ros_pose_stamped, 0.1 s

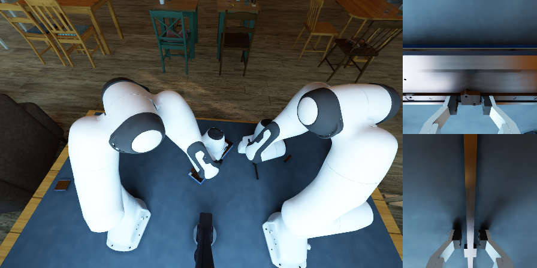R 436 -255 15, -2 -1 -100, 5 -100 0, 24. L 344 -13 36, 0 0 -100, 83 -56 0, 34. Camera -87 7 904, 58 5 -81, 9 -100 0
right_pose: {position: {x: 0.4360, y: -0.2548, z: 0.0149}, orientation: {x: 1.000, y: 0.026, z: -0.011, w: 0.003}}
right_gripper: {position: 0.0236}
left_pose: {position: {x: 0.3440, y: -0.0132, z: 0.0355}, orientation: {x: -0.884, y: -0.468, z: 0.000, w: 0.001}}
left_gripper: {position: 0.0343}

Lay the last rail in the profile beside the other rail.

right_pose: {position: {x: 0.4358, y: -0.2538, z: 0.0149}, orientation: {x: 1.000, y: 0.026, z: -0.007, w: 0.002}}
right_gripper: {position: 0.0000}
left_pose: {position: {x: 0.3441, y: -0.0132, z: 0.0356}, orientation: {x: -0.884, y: -0.468, z: 0.000, w: 0.001}}
